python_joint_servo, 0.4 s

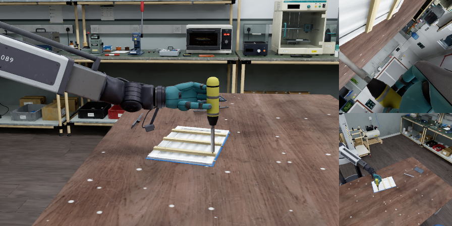R joints -30 67 75 -129 -33 41, 722 244 916, 85 -53 2, 53 85 -4, 27, tips 15 22 123, 21 65 123, 3 64 123, -12 64 119, -27 59 108. Torso joints 645. Base. Camera 695 -774 1165, -9 96 -26, 100 9 0
arm.servo_j([-0.522, 1.178, 0.075, -2.244, -0.576, 0.718])
arm.gripper.move(0.027)
arm.move_thumb(0.015, 0.022, 0.123)
arm.move_index(0.021, 0.065, 0.123)
arm.move_middle(0.003, 0.064, 0.123)
arm.move_ring(-0.012, 0.064, 0.119)
arm.move_little(-0.027, 0.059, 0.108)
torso.move(0.645)
base.move(0.000, 0.000, 0.000)

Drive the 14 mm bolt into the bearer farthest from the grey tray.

arm.servo_j([-0.521, 1.174, 0.076, -2.248, -0.575, 0.723])
arm.gripper.move(0.012)
arm.move_thumb(0.019, 0.063, 0.105)
arm.move_index(0.020, 0.042, 0.116)
arm.move_middle(0.004, 0.052, 0.118)
arm.move_ring(-0.011, 0.059, 0.118)
